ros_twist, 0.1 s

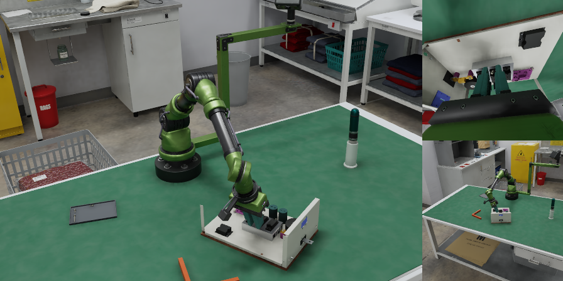R 482 27 70, -15 31 -94, -90 -44 -1, 16. Camera 1417 -569 905, -79 40 -46, 47 88 -4

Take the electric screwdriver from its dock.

twist: {linear: {x: -0.007, y: 0.032, z: 0.038}, angular: {x: -0.08, y: 0.02, z: -0.27}}
gripper: {position: 0.016}
